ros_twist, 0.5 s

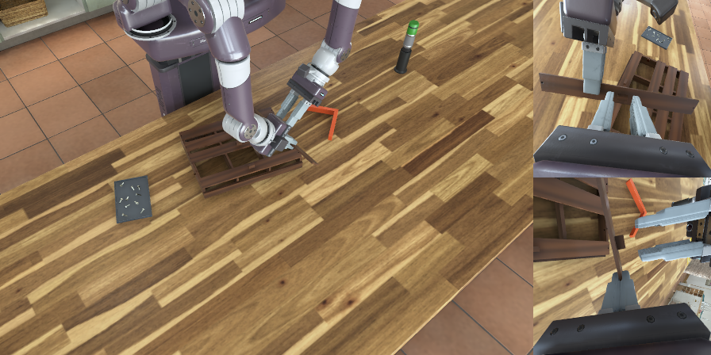R 409 -12 159, 0 71 -71, 0 71 71, 4. L 352 23 187, 0 -71 -71, -100 0 0, 30. Base. Camera 1016 -581 1022, -49 40 -77, 62 79 1

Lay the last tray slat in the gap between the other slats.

right_twist: {linear: {x: 0.000, y: 0.000, z: 0.000}, angular: {x: 0.00, y: 0.00, z: 0.00}}
right_gripper: {position: 0.000}
left_twist: {linear: {x: -0.001, y: -0.035, z: -0.029}, angular: {x: 0.00, y: 0.01, z: 0.01}}
left_gripper: {position: 0.030}
cmd_vel: {linear: {x: 0.000, y: 0.000}, angular: {z: 0.000}}
